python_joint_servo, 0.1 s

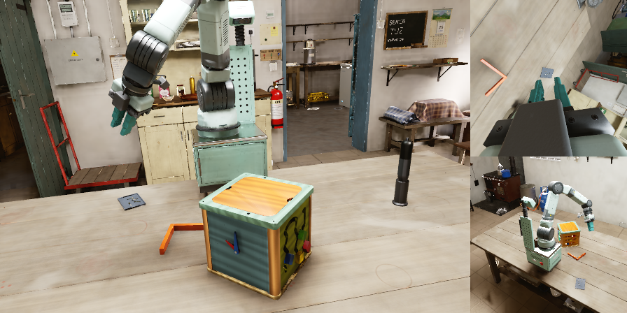R joints -9 20 -42 115 -28 59 20, 275 -310 357, -40 -46 -79, -44 -66 61, 24. Camera 1130 -139 536, -94 14 -33, 16 98 -6
arm.servo_j([-0.152, 0.356, -0.732, 2.013, -0.480, 1.023, 0.342])
arm.gripper.move(0.024)

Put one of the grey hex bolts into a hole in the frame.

arm.servo_j([0.018, 0.375, -0.747, 2.001, -0.366, 0.994, 0.235])
